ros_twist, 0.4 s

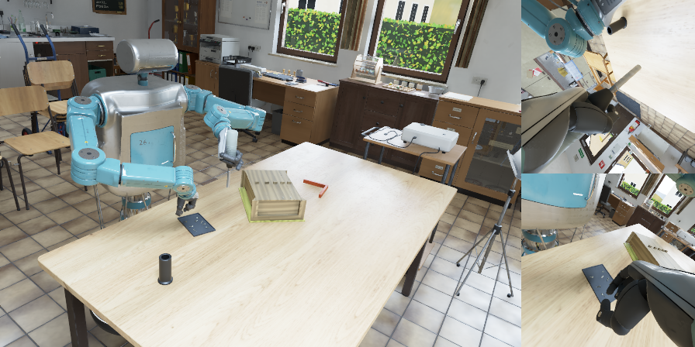R 414 -64 111, -21 -13 -97, -30 95 -6, 3, tips 17 34 107, 18 61 108, 6 43 74. L 606 40 353, 91 30 -29, -21 93 30, 0, tips 37 -65 102, 19 -34 73, 5 -34 72. Base. Camera 1387 -839 841, -58 71 -40, 74 66 10

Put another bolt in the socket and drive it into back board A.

right_twist: {linear: {x: 0.000, y: 0.000, z: 0.000}, angular: {x: 0.00, y: 0.00, z: 0.00}}
right_gripper: {position: 0.003}
right_thumb: {thumb_x: 0.000, thumb_y: 0.000, thumb_z: 0.000}
right_index: {index_x: 0.000, index_y: 0.000, index_z: 0.000}
right_middle: {middle_x: 0.000, middle_y: 0.000, middle_z: 0.000}
left_twist: {linear: {x: 0.000, y: 0.000, z: 0.000}, angular: {x: 0.01, y: 0.00, z: 0.00}}
left_gripper: {position: 0.000}
left_thumb: {thumb_x: 0.000, thumb_y: 0.000, thumb_z: 0.000}
left_index: {index_x: 0.000, index_y: 0.000, index_z: 0.000}
left_middle: {middle_x: 0.000, middle_y: 0.000, middle_z: 0.000}
cmd_vel: {linear: {x: -0.016, y: 0.092}, angular: {z: 0.236}}
